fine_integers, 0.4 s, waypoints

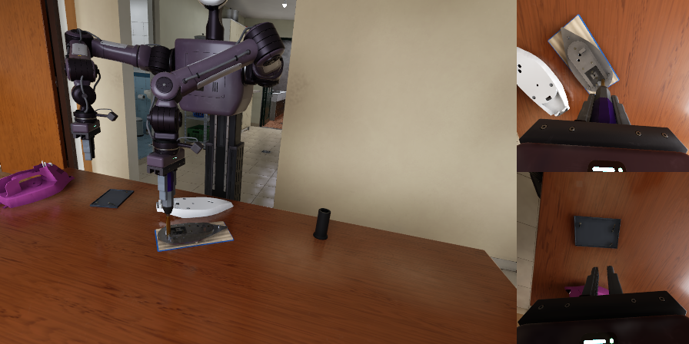R 401 -306 171, 1 0 -100, 91 41 0, 15. L 533 80 155, 0 0 -100, 100 -1 0, 29. Base. Camera 1191 495 493, -92 -22 -32, -26 96 8
40105,-30618,17097,16983,26359,31,1530,53302,8006,15493,22366,22048,-17,2900,0,0,0

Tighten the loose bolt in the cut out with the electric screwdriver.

40189,-30600,17059,16973,26354,32,1530,53325,8013,17009,22365,22033,-25,15,1,-4,-2
